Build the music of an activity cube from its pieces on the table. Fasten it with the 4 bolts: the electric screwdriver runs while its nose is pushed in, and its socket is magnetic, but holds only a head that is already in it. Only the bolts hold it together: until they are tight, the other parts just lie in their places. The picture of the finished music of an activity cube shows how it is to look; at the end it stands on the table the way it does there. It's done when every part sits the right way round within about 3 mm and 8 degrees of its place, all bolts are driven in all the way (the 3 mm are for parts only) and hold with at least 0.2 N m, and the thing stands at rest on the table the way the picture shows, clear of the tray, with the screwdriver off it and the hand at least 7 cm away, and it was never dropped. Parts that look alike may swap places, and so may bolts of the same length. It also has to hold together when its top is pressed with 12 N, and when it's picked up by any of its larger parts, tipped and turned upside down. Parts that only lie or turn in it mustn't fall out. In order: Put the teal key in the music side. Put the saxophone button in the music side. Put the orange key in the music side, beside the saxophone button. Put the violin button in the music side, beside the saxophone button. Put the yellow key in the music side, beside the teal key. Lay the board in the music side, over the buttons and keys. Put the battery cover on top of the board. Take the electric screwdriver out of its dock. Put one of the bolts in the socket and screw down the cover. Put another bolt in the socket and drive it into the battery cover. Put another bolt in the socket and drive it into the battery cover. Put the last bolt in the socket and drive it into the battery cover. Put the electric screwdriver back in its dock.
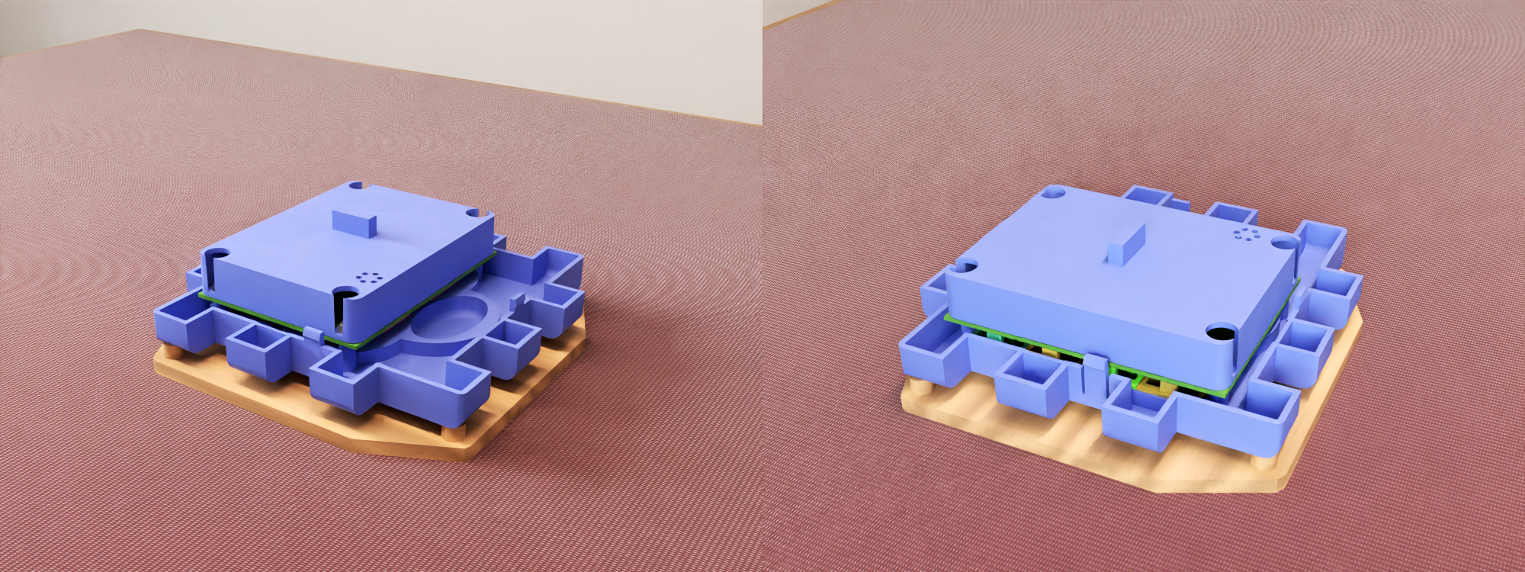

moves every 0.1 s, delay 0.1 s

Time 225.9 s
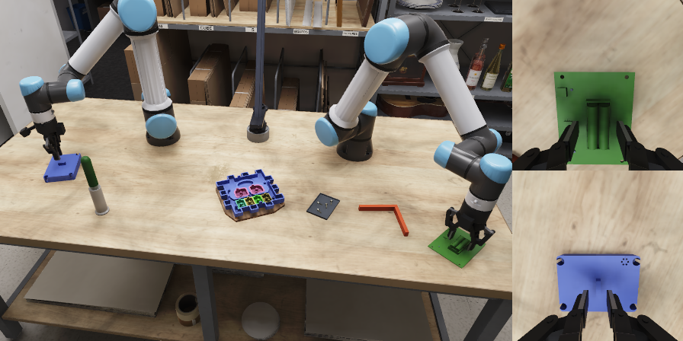C538 R313714556499600500486500599026 L659727444499600500561501421052

L500501500
hold
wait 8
L500500500500500500470
hold
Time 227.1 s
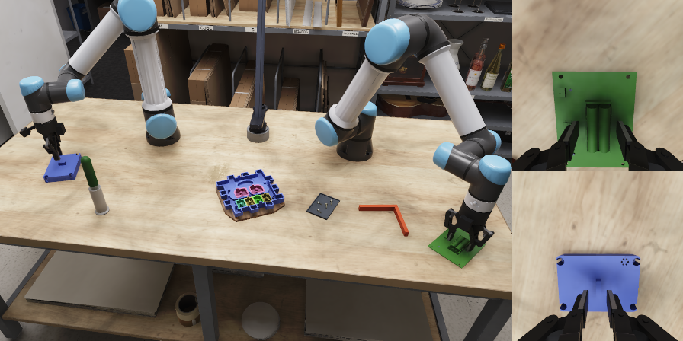C538 R313714556499600500486500599026 L659727444499600500561501421051

hold
hold
L500498500
L500490499
L501483499
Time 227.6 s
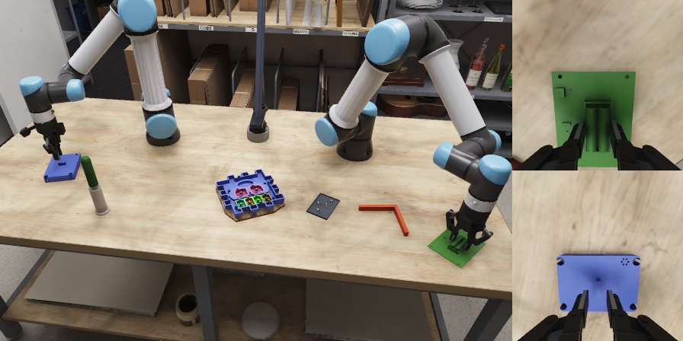C538 R313714556499600500486500599026 L659727444499600500561501421033

L501481499
L500485500
L500491500
hold
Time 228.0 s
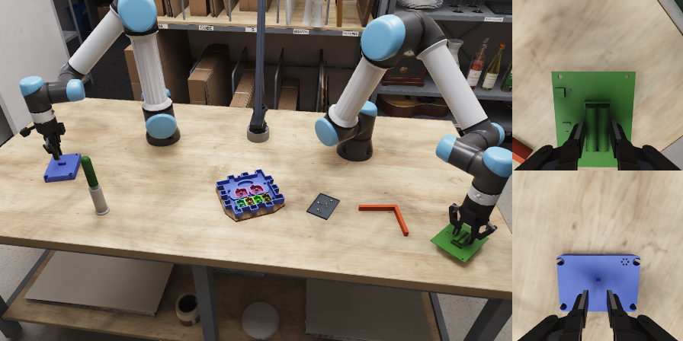C538 R313714556499600500486500599026 L659720443500600500561500421033

hold
hold
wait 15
L500498500
L499490500
